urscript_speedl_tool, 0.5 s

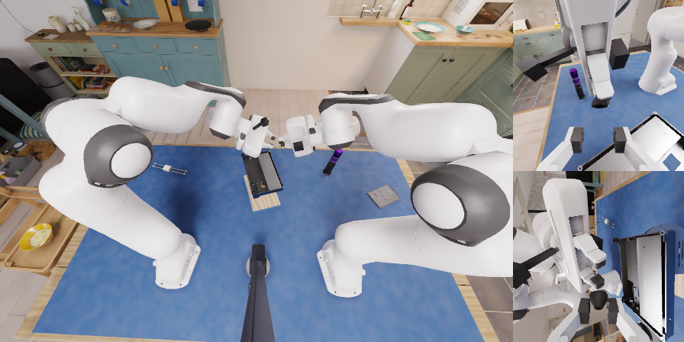R 111 574 528, -93 35 3, 35 94 -2, 19. L 65 589 546, 92 32 -22, -25 8 -96, 33. Camera 901, 0 83 55, 100 0 0

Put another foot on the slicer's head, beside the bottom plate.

speedl(in_tool([0.000, -0.002, 0.001, 0.00, 0.00, 0.00]), a=5) # right
rq_move(212) # right
speedl(in_tool([0.000, 0.000, 0.000, 0.00, 0.00, 0.00]), a=5) # left
rq_move(151) # left
